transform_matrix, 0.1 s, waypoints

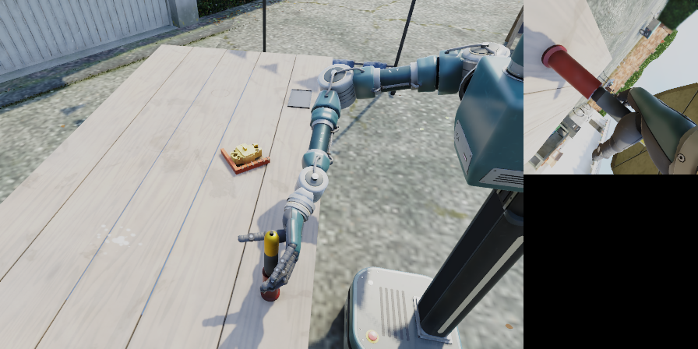R 520 299 916, 81 58 -13, -59 78 -22, 96, tips 15 -12 123, 21 105 125, 4 106 125, -12 107 122, -28 105 102. Base. Camera 422 677 1538, 15 -71 -69, -98 -20 -1
matrix: 0.030 -0.592 0.806 0.520 -0.252 0.775 0.579 0.299 -0.967 -0.220 -0.126 0.916; gripper: 0.096; thumb: 0.015 -0.012 0.123; index: 0.021 0.105 0.125; middle: 0.004 0.106 0.125; ring: -0.012 0.107 0.122; little: -0.028 0.105 0.102
base: 0.000 0.000 0.000

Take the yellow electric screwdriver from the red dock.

matrix: 0.031 -0.592 0.806 0.535 -0.252 0.775 0.579 0.309 -0.967 -0.221 -0.125 0.913; thumb: 0.016 -0.011 0.123; index: 0.020 0.106 0.124; ring: -0.013 0.107 0.122
